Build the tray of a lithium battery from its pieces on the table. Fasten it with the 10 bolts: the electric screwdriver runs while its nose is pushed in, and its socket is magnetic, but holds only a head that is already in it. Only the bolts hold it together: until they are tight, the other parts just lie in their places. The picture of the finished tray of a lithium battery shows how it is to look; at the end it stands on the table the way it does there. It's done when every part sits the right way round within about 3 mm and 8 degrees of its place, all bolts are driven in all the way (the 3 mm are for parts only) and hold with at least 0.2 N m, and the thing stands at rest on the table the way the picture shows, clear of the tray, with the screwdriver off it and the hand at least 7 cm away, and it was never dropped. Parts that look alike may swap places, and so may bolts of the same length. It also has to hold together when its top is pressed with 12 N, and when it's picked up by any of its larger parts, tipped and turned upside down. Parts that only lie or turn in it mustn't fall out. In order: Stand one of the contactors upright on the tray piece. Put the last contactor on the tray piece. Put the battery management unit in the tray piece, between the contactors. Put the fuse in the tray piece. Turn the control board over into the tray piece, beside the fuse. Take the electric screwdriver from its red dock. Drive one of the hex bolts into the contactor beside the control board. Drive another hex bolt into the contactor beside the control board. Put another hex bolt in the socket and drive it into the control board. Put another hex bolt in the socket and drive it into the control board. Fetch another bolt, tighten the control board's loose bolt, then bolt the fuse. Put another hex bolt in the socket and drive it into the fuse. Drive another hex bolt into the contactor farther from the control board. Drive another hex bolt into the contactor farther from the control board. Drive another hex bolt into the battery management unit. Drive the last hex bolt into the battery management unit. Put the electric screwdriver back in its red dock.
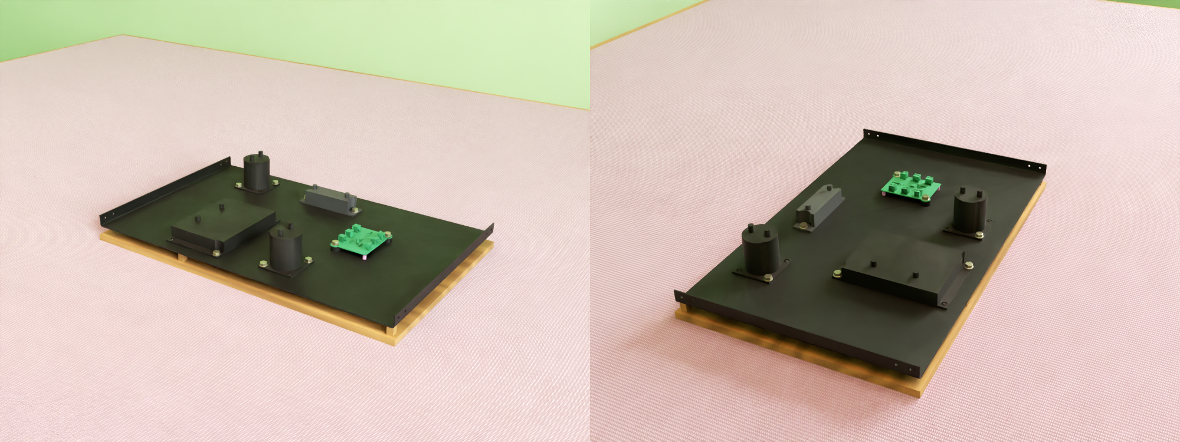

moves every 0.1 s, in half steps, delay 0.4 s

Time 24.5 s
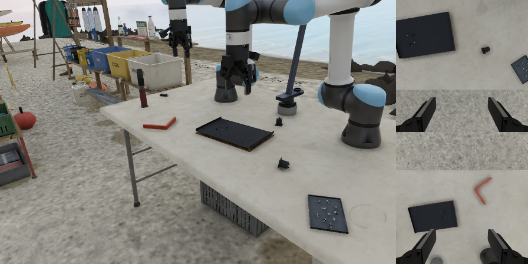C525 R475559578500600500439500579085 L526575491500600500561500421085

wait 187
L500500500500500500460
L511510496502508504460
L528526486504518508462
L547542480508528513500
L564552478508538519500
L573558475508544523500
L573558475507544525500
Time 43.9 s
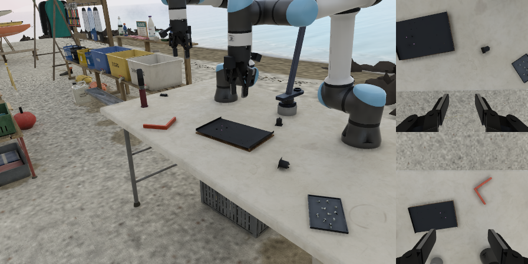C525 R475559578500600500439500579085 L529578489498600502555503417045

L572560476504544525500
L573562479503544527500
L572560481501542526500
L574558478500542527500
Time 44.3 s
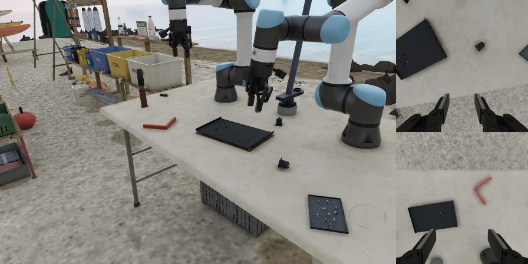C525 R475559578500600500439500579085 L542588485486598510530514406043

L572556476497540528500
L573560479496540529500
L570558480496540529500
L569556477493540530500
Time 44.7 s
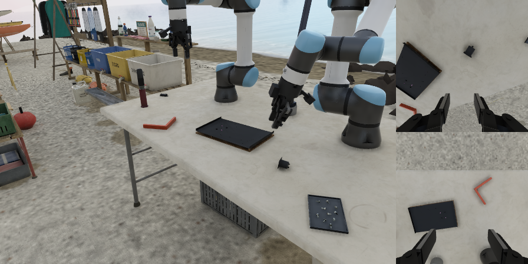C525 R475559578500600500439500579085 L561603479469593520490518402043

L556554482493532527500
L534556491493524520500
L511550498494516511500
L492540507
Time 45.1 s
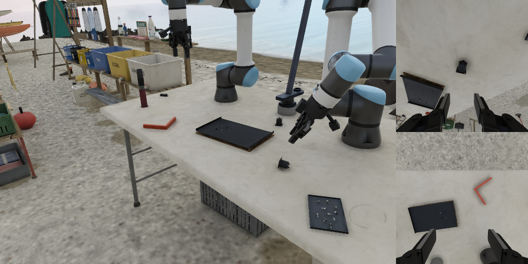C525 R475559578500600500439500579085 L575615475457586527461510408043

L490524507500502500500
L495510504
hold
hold
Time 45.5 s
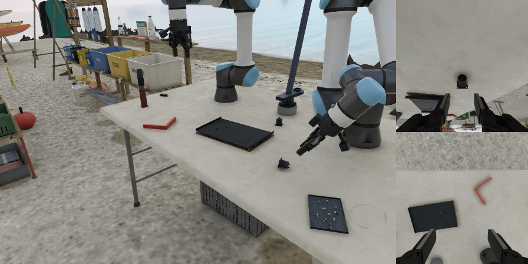C525 R475559578500600500439500579085 L581626473450581532446500416043

hold
hold
hold
hold
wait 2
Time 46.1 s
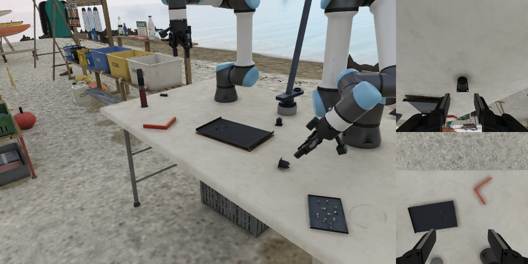C525 R475559578500600500439500579085 L580628474450581532446500416043

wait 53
L499502502
L492512504500498500500
L486524509
L479534512500498500500
L474538515
L474538515
L476534515499498502500
L483530512
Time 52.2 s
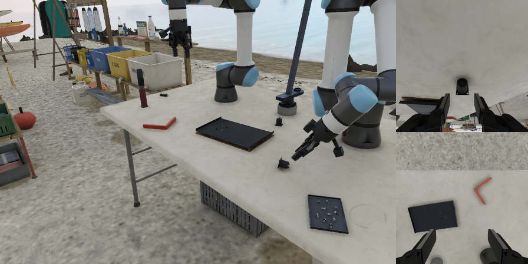C525 R475559578500600500439500579085 L578632475450581532447500415043

L487524510
L491514506
L493506502
hold
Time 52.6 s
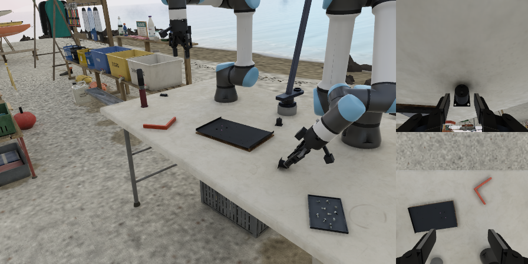C525 R475559578500600500439500579085 L572640479450581531447500415043

hold
L500500500500500500476
hold
hold
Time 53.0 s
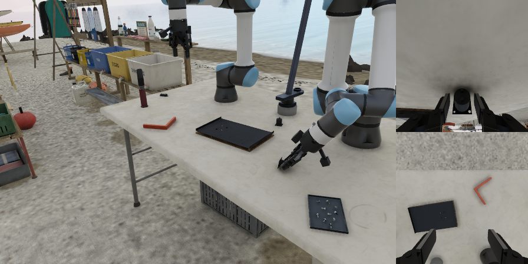C525 R475559578500600500439500579085 L570643480450581531448500415043

hold
hold
hold
L500500500500500500490
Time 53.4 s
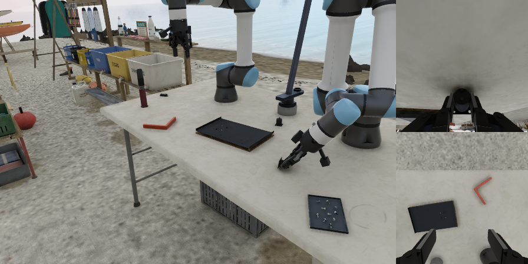C525 R475559578500600500439500579085 L570643480449581531448500415026

hold
hold
hold
hold
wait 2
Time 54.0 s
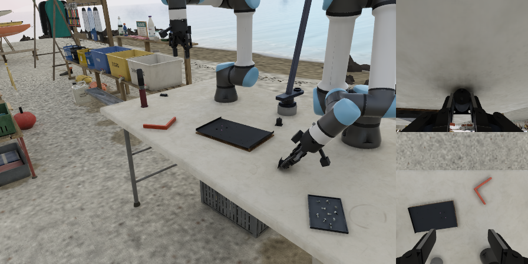C525 R475559578500600500439500579085 L570643480449581531448500415026

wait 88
R504502501500498500460 L500498500
R524512501500488500460 L500488500
R547524500500474500467 L499472502501500498500
R570536500500462500500 L498458506503498492500
R584542500500456500500 L493450512507494488500
R593546502500452500500 L483462527513488475500
R597548500500452500500 L471478539520484463500
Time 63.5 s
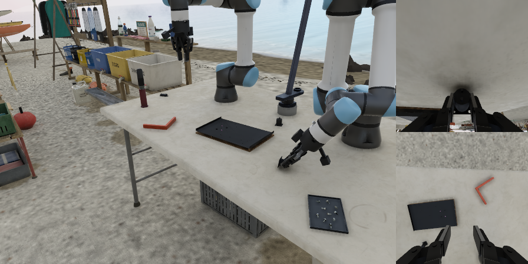C525 R480561578500600500431500573045 L570640480450581531448500415026

R599548501498452499500 L465488547523480455500
R596544504498452499500 L466494549524476451500
R594544505498450499500 L466496549521474448500
R590546502498450499500 L466494549519474447500
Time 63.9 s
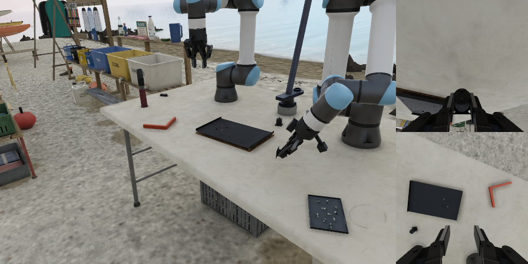C525 R497570578500600501412500548043 L567632484459585534455514412026

R590546502498452499500 L465492551517476448500
R588546503498452499500 L466492552515476449500
R589550501498450499500 L466494552512474447500
R592554501501452498500 L466494549511476446500
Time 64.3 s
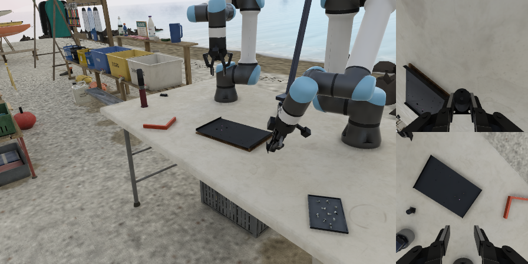C525 R519580579500600500401500512043 L560631495485589543483541410026

R594552500501452498500 L467494548509478444500
R596552502498452499500 L466496549507476443500
R593546499497452498500 L464496548503478445500
R590546500500452497500 L463496550502480444500
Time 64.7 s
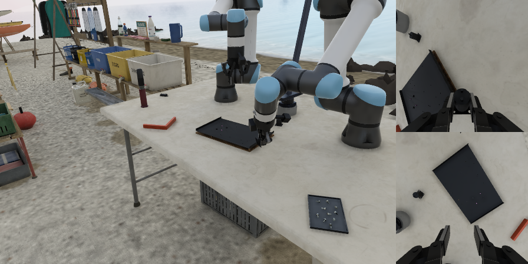C525 R538591579499600500403499475043 L552629506512585551518548414026

R590544500500452497500 L463496550500482443500
R590546502500452497500 L466496549499482442500
R591548505498452499500 L469500545498484446500
R586552504498454499500 L474508538496488455500
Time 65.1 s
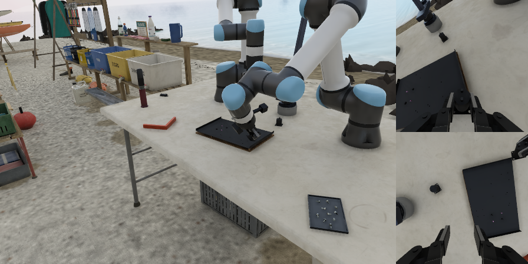C525 R562603579499600500422500438043 L543628518539572558554533422026

R571554498500460497500 L484522525498492469500
R551552495500470497500 L492534511501496486500
R529546494500484497500 L496538505501498496500
R514538495 L498530503
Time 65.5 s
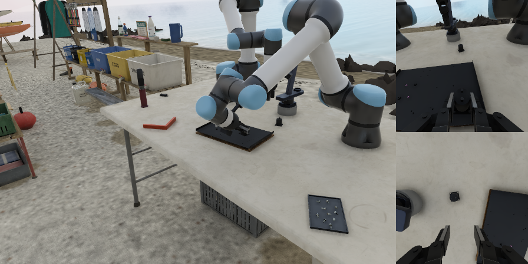C525 R580613580499600500446500416043 L537628527556556561569508428026

R502522497498500499500 L499518502
hold
R500500500 L500500500
hold
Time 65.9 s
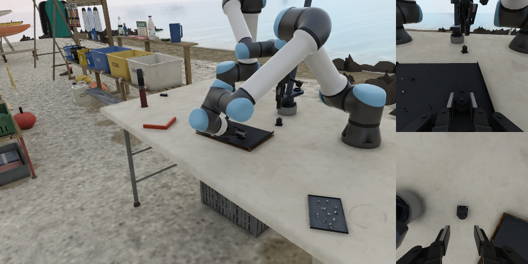C525 R589623580499600501462500407043 L535634530561550562571500430026

hold
hold
hold
hold
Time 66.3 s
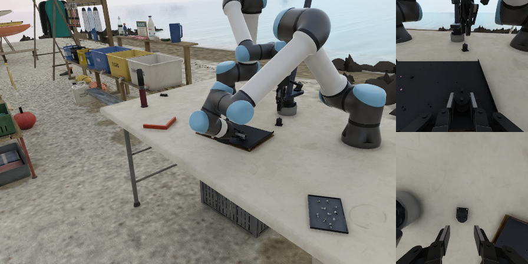C525 R590625580500600500462500407043 L535636530560550562572500430026

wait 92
R498506499500502500500
R498518499500506500500 L500504500
R498530499500508500500 L500506500
R500542500500508500500 L500508500
R500548500500508500500 L498508499
R499548502 L500508500
R499542502 L500506500
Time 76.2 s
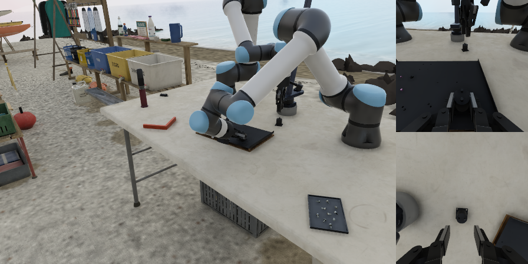C525 R589627579500600500460500408043 L535636530560550562572500430026

R500534500 L500504500
R500526500 L500502500
R500516500 L500502500
R500508500500502500476
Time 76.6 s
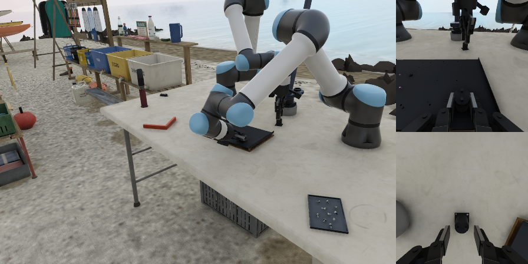C525 R589637579499600501456500410043 L535638530560550562571500430026

L500502500500500500500
hold
hold
hold
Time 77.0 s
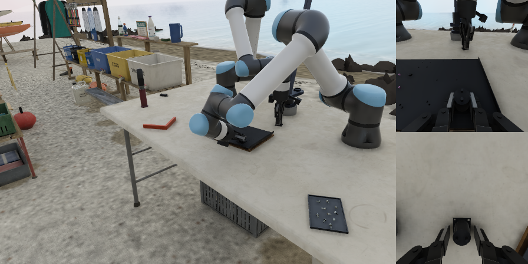C525 R589643579500600500456500410043 L535638530560550562571500430026

hold
R500500500498500499490
hold
hold
hold
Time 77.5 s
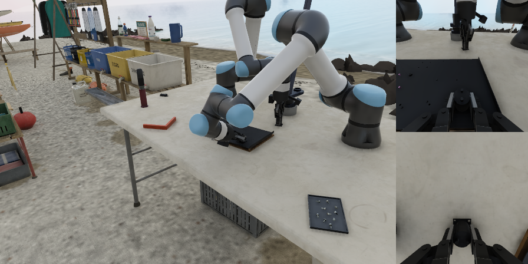C525 R589643579500600500455500411026 L535638530561550562572500430026

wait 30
L500502500500500500505
hold
L500500500500500500515
L500500500499500502503
hold
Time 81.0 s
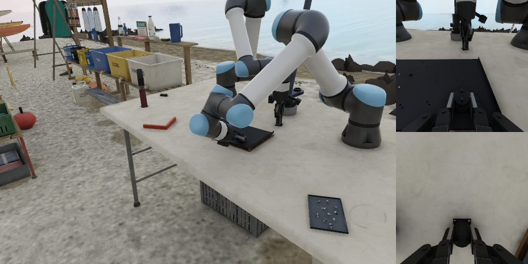C525 R589643579500600500455500411026 L535638530561550562572500430026

hold
L500500500500500500508
hold
hold
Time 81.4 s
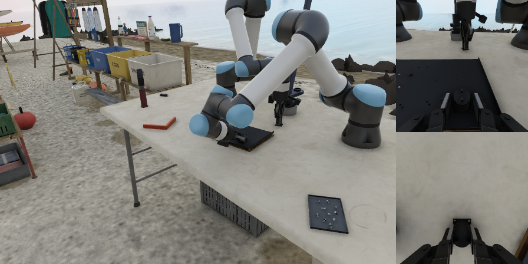C525 R589643579500600500455500411026 L535638530560550562572500430028

hold
hold
hold
hold
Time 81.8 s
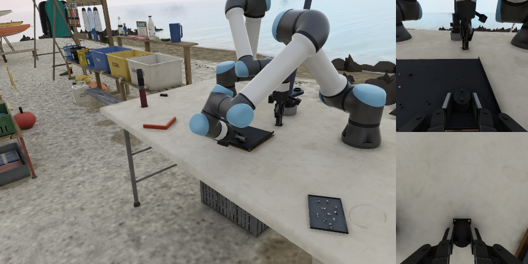C525 R589643579500600500455500411026 L535638530560550562572500430038

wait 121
R500496500 L500498500
R500486500 L495494496
R497472500 L490486490
R488456499 L484472478
R471448496502504501500 L487460468499500502539
R445460494503508500500 L509460462495500504500
R424476496503510500500 L533468455492500507500
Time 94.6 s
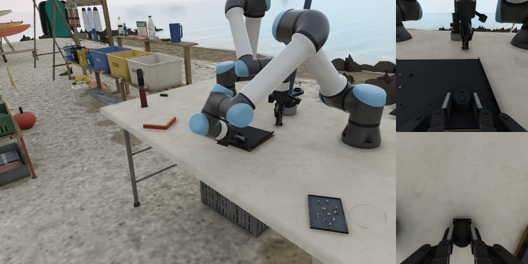C525 R589642579500600500455500411026 L534638530560550562572500430038

R411488496502514501500 L559480444490502513500
R409494495500514503500 L575490439489502514500
R405494494500514503500 L584490438486502515500
R400492493500514503500 L584490440486502515500
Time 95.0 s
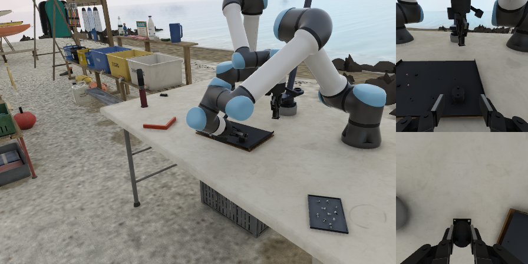C525 R582632579500600500452500412026 L533630524559552561572500430076

R402492494500514503500 L582494444486504515500
R408494496500514503500 L581498445486504515500
R418498496500514503500 L581498445485504514500
R434508495502510501500 L579498444485504514500
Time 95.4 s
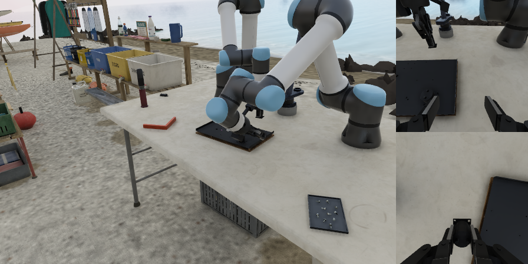C525 R559630577500600500442500418026 L551627509553564556571502430077

R458524496502506501500 L579494441485504514500
R480534497 L577492440485502514500
R492532497 L578492438486502515500
R498526496 L581494438486504515500
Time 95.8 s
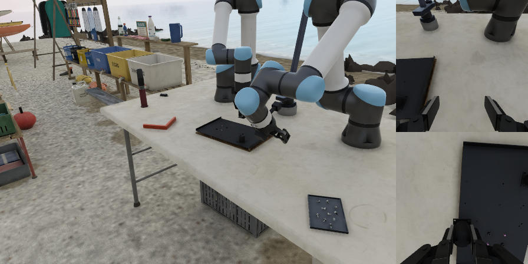C525 R540629576500600501434500425026 L569626497546574548570503428077

R500514497 L583494439485504514500
L583494439485504514500
L581492438485504514500
L582490436483504512500
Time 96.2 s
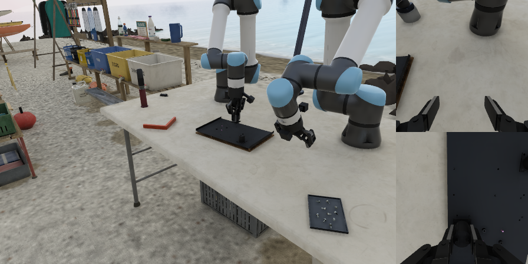C525 R536635576500600501433501426026 L584625485539582542569504427077

L583492439484504511500
L583494442486504512500
L582494444485504514500
L583492442483504512500
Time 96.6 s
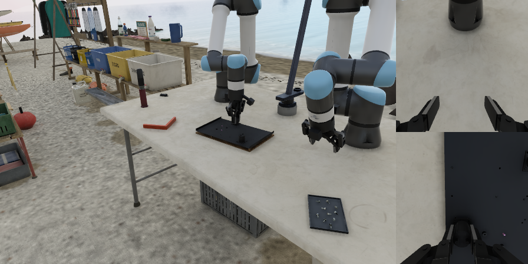C525 R536637575499600501433500426026 L604623470529591531566505425077

L582492444484502511500
L580492442486502512500
L581492438485504514500
L583494439484504511500
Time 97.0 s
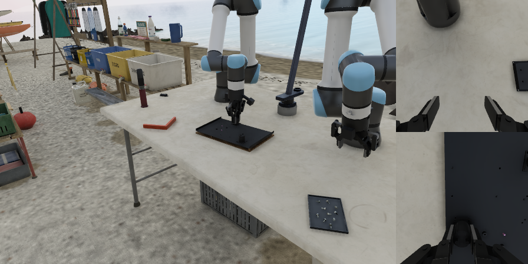C525 R536637576499600501433500426026 L623622458519596521564504423077

L581494441484502511500
L576498444486502512500
L565508453488502509500
L547520467491502506500
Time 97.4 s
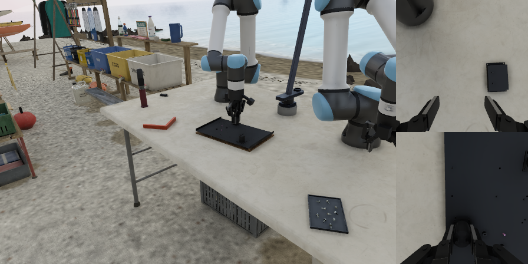C525 R536637576499600501433500426026 L639620447510599512563503422077

L523530482
L506530492
L500518497
hold
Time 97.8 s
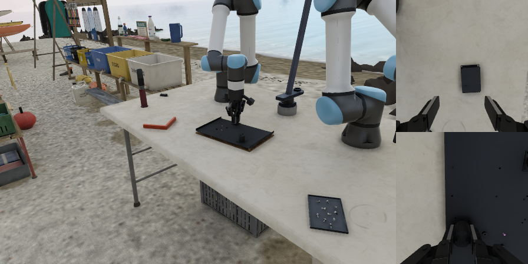C525 R536637576499600501433500426026 L655620435502600503561501421077

hold
L500500500
hold
hold
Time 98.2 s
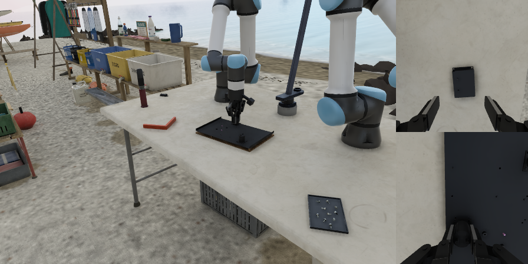C525 R536637576499600501433500426026 L658626433501600501561501421077

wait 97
L500502500
R500502500 L500514497499496502500
R500506500498502499500 L501530496499492502500
R500510500 L501544496500490500500
R500510500 L501550496500492500500
R500508500 L500552497
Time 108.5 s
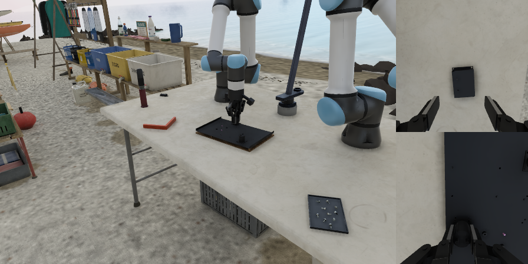C525 R536637575499600501433500426026 L658626433501600501561500421077

R500506500 L500546500498498499500
R500504500 L499538502
R500504500 L500528500
L500520500
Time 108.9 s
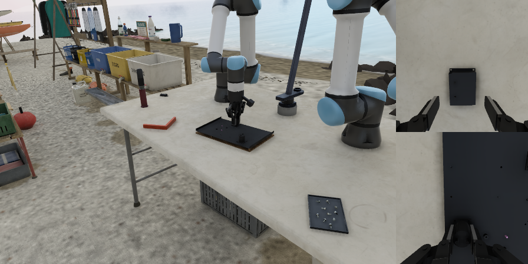C525 R536639575500600500432500426026 L658636432500600501566501425077

L500512500499500502475
hold
hold
hold
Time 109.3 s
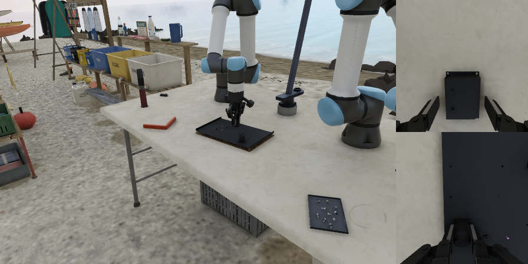C525 R536639576500600500432500426026 L658644432501600500566500425077

hold
hold
L500500500500500500490
hold
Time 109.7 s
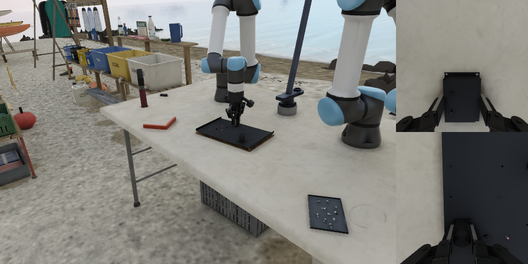C525 R536639576500600500432500426026 L658645432500600500566500425059

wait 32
R500502500500500500505
hold
R500500500500500500514
R500500500500500500503
hold
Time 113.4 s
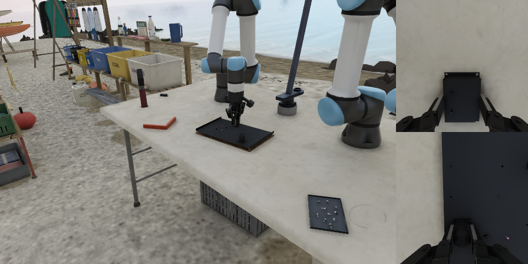C525 R536639576500600500432500426026 L658645432500600500566500425058

hold
R500500500500500500508
hold
hold
